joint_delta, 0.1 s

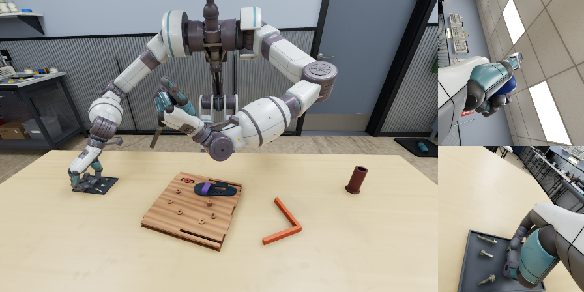R joints 32 56 -23 107 14 -65 64, 679 -471 3, 12 -7 -99, 88 -45 14, 0, tips 24 46 133, 27 70 136, 9 54 93. L joints 95 30 -97 88 61 65 128, 705 -81 427, -46 -52 72, -86 44 -24, 0, tips 86 -117 98, 31 -45 91, 8 -44 77. Torso joints 467. Base. Camera 1233 127 550, -85 -9 -52, -8 100 -3

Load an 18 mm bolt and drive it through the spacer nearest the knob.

R499499499498498502501501t500502500i501495500m500500499 L501500500500499500500500t498499500i500500494m500497494 B500500500
